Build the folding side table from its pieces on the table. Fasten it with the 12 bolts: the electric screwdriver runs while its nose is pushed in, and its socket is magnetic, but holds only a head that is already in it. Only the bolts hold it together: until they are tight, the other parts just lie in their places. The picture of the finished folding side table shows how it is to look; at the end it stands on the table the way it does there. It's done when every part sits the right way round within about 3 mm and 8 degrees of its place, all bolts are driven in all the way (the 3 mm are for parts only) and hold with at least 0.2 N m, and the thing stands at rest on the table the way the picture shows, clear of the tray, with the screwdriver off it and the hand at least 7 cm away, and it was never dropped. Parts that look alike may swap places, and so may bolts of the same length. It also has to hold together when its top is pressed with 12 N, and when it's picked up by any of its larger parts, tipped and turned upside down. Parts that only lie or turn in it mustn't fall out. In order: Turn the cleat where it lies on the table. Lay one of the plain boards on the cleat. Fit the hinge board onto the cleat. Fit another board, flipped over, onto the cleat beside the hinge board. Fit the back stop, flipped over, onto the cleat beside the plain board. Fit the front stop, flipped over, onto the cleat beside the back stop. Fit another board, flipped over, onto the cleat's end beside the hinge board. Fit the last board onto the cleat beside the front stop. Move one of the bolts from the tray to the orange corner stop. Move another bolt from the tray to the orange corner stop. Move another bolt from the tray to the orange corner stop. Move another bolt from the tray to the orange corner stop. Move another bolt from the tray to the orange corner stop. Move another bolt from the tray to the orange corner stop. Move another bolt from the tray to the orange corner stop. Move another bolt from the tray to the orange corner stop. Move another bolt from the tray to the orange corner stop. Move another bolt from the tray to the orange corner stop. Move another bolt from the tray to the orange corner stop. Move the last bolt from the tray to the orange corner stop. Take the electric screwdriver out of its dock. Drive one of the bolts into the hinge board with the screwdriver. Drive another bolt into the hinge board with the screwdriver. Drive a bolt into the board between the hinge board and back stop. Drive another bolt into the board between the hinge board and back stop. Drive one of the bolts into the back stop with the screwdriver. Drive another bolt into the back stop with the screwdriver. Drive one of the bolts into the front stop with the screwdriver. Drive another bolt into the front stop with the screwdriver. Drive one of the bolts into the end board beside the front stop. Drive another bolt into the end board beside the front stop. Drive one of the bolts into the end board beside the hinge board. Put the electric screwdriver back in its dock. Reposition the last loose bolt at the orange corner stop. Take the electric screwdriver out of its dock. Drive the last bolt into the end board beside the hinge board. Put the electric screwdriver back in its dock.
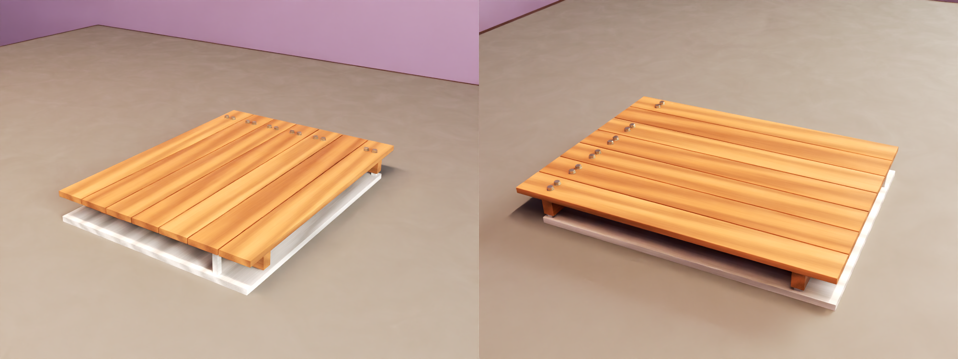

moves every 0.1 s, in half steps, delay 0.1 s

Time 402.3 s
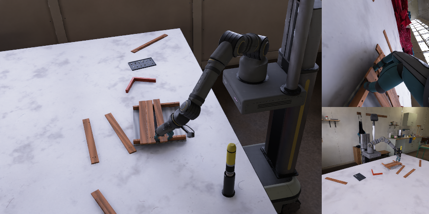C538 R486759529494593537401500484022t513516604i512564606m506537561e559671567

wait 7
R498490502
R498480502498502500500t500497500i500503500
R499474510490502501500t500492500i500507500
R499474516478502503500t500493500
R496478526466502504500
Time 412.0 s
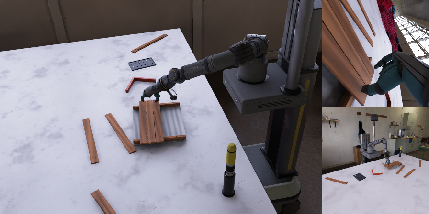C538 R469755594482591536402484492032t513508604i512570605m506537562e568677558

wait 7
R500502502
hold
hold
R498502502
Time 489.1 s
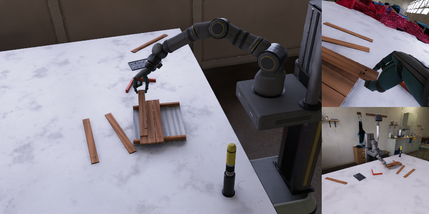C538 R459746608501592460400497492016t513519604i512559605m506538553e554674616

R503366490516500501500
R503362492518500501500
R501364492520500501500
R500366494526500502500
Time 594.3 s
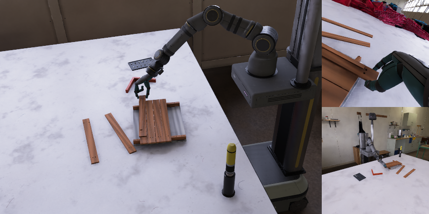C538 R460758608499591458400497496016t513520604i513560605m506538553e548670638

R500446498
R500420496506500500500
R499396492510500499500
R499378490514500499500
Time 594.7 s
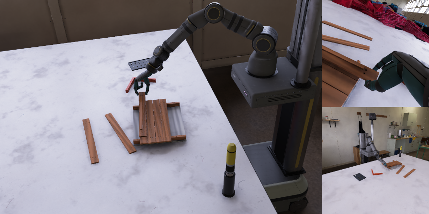C538 R460749608500591459400497495017t513520604i513560605m506538552e551662634

R501368490516500499500
R499362490518500501500
R499360490520500501500t501508498
R499360490528500502500
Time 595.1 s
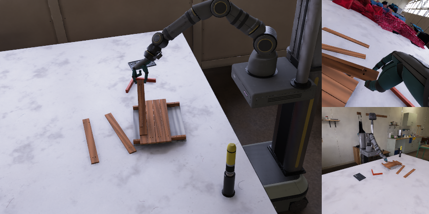C538 R460732607500594466400498495017t513520604i513560605m506538552e555653626

R501360492534500502500
R501360492542500501500
R501360492544500503500
R501366492548500503500
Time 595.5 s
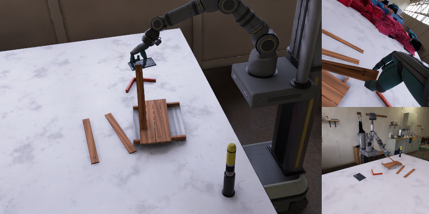C538 R460711606499598481400498494017t513519604i513560605m506538552e562645616

R501372492548500503500
R505388492550500503500
R511404491550500503500
R532428492546500503500
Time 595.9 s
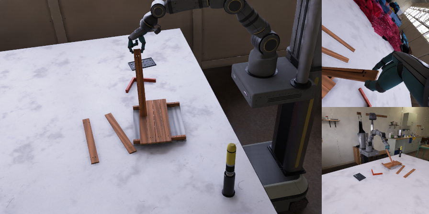C538 R460691605498600506400498494016t513520604i513559605m506538552e565643609

R558450492540498501500
R590472492532496502500t501508499
R614488492528494500500t501508499
R630500493524492498500
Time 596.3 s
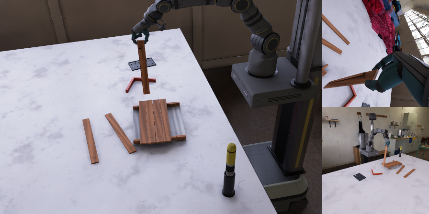C538 R467682605496596529400498493013t513521604i513557605m506538552e572639604

R634506493522492499500i500493499
R618510494518492497500t500507499
R594510494514494497500
R560508496t500508498i501492498
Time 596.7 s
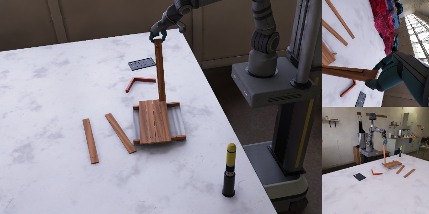C538 R488682604494591541401499488012t513522604i513557605m506538552e593630611

Rt500509498
hold
R502502500502500500500
R500500500
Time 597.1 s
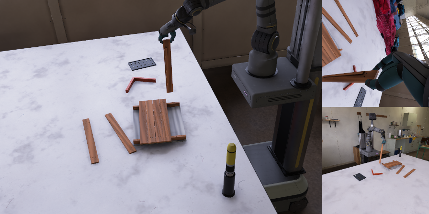C538 R494683603495590543401501487012t513522604i512557605m506538552e596629614

hold
hold
hold
hold
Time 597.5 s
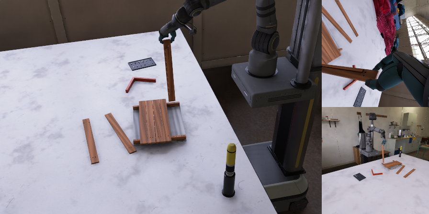C538 R494683603495590544401500487012t513522604i513557605m506538552e596629614

hold
hold
hold
Ri501491498
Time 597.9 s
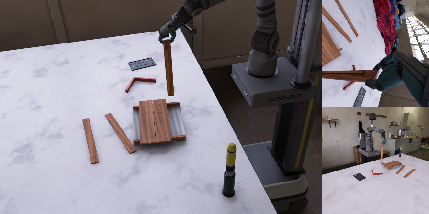C538 R494683603495590544401500487012t513522604i513557605m506538552e596629614

hold
hold
hold
hold
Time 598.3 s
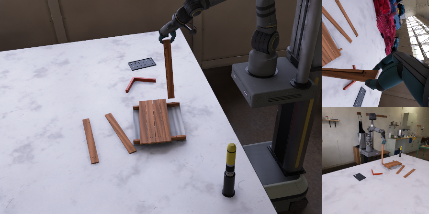C538 R494683603495590544401500487012t513522604i512557605m506538552e596629614

hold
hold
hold
hold
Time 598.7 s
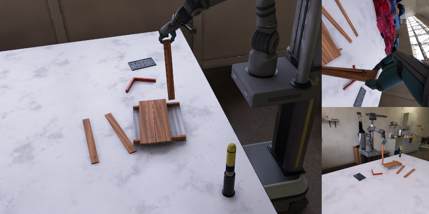C538 R494683603495590544401500487012t513522604i512557605m506538552e596629614

hold
hold
hold
hold
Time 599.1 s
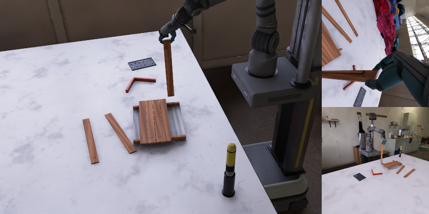C538 R494683603495590544401500487012t513522604i512557605m506538552e596629614

hold
hold
hold
hold
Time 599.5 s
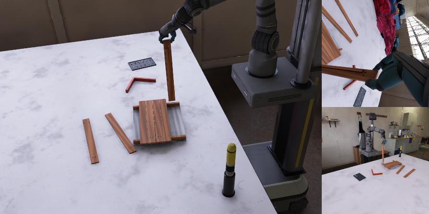C538 R494683603495590544401500487012t513522604i512557605m506538552e596629614

hold
hold
hold
hold
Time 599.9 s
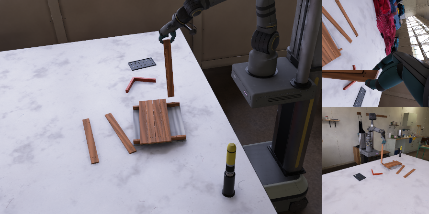C538 R494683603495590544401500487012t513522604i512557605m506538552e596629614

hold
hold
Rt500509498
hold
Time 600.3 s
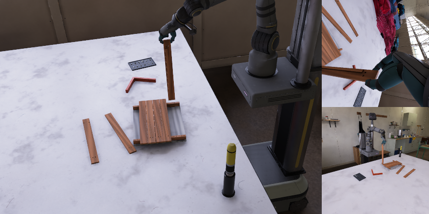C538 R494683603495590544401500487012t513522604i512557605m506538552e596629614

Ri502491498
hold
hold
hold
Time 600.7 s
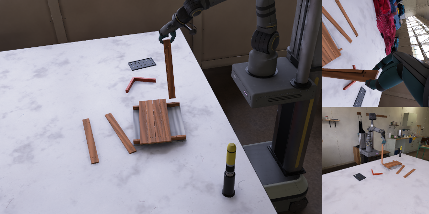C538 R494683603495590544401500487012t512522604i513557605m506538552e596629614

hold
hold
hold
hold
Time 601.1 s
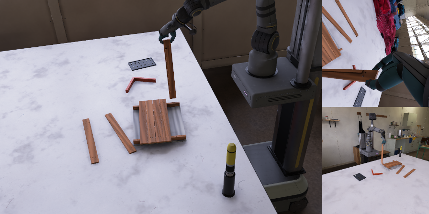C538 R494683603495590544401500487012t512522604i513557605m506538552e596629614

hold
hold
Rt502509498
hold
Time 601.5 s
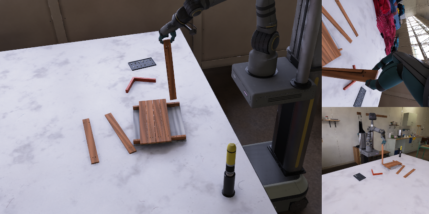C538 R494683603495590544401500487012t512522604i513557605m506538552e596629614

hold
Rt500509498
hold
hold
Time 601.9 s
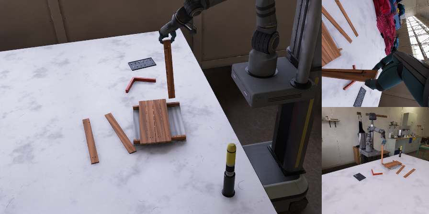C538 R494683603495590544401500487013t513522604i513557605m506538552e596629614

Rt501509498
hold
hold
hold
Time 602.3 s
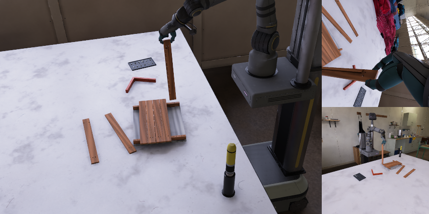C538 R494683603495590544401500487013t513522604i513557605m506538552e596629614

hold
hold
hold
hold
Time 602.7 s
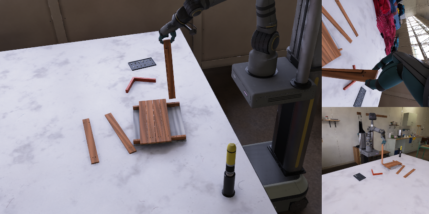C538 R494683603495590544401500487013t513522604i513557605m506538552e596629614

hold
hold
hold
hold
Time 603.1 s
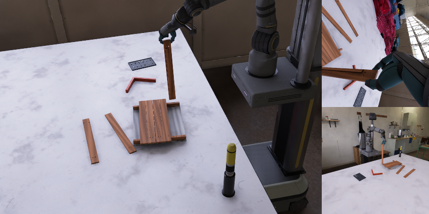C538 R494683603495590544401500487013t513522604i513557605m506538552e596629614

hold
R500500504
R501504512498500502500
R501510518498500504500
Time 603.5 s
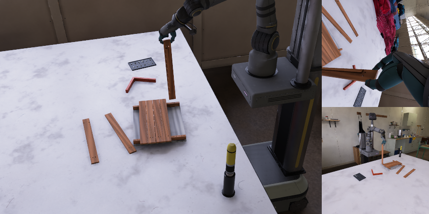C538 R494683603495590544401500487013t513522604i513557605m506538552e596629614

R502520524t501509498
R501530522498500504500
R499536512
R498536498
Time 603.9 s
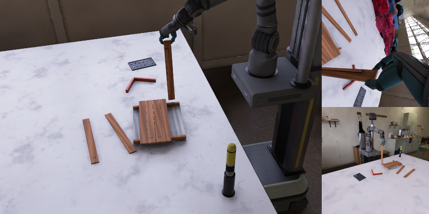C538 R494685606493590543401498487013t513522604i513557605m506538552e597629615

R499528480
R502516466
R503508452
R506504439
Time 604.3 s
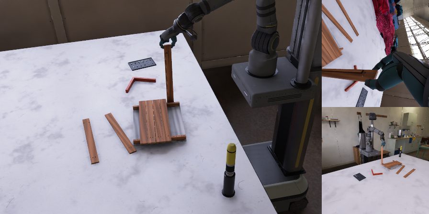C538 R494690604492590543401497487013t513522604i513557605m506538552e596629614

R507506421
R510508405498500500500
R513514391498498500500
R514520385
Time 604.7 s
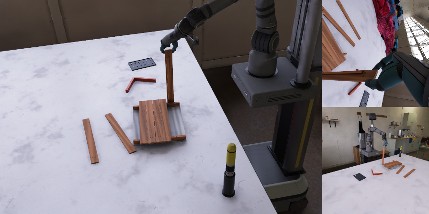C538 R495691593492590543401497487013t513522604i513557605m506538552e594630611

R514528385498498500500
R514536383496498500500e480518437
R514542385496498498500
R514548387
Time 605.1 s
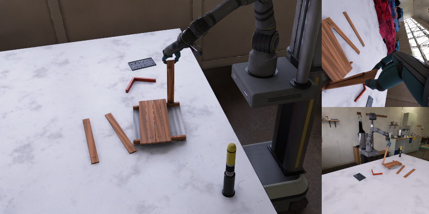C538 R497694576492590542401497487013t513522604i513557605m506538552e591632603

R513556391
R513566399498498498500
R512576405
R510582411496498498500
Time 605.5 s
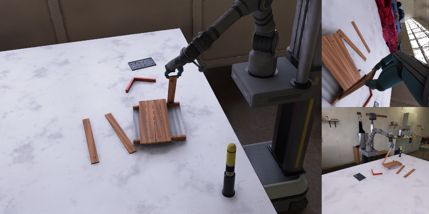C538 R500704556492591541401498486013t513522604i513557605m506538552e587638590

R510590417
R511594421
R511600429496498498500
R510604437
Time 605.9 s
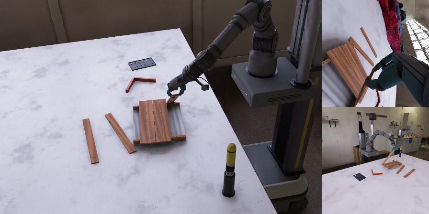C538 R501716544493591540401499485013t513522604i513557605m506538552e584643582

R508606445
R507608453496498498500
R507606461
R506600470
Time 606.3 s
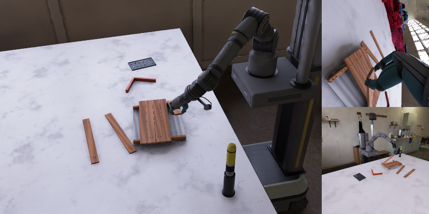C538 R503732535493592539401499485013t513522604i513557605m506538552e581653573

R505588480
R503574486
R499562492
R500552494498500498500
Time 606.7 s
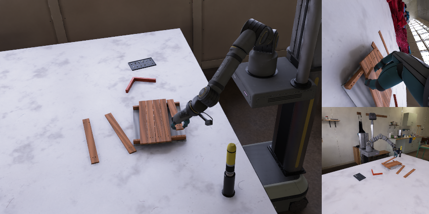C538 R503747531493592538401499484013t513522604i513557605m506538552e579661567

R498542496
R498532498t500509498
hold
R500508502
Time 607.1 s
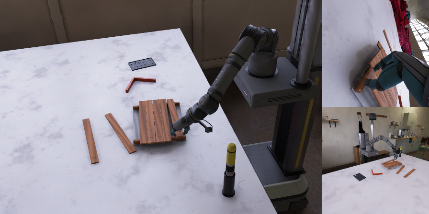C538 R503754530494592538401500484013t513522604i513557605m506538552e578666565

hold
hold
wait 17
R496502502
R494506502
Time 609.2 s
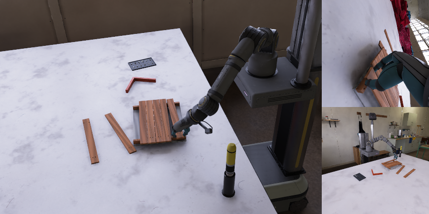C538 R503755530494593537401500484013t513522604i513557605m506538552e578667565

R492510503500502500500
R492514505
R494514504
R496514502
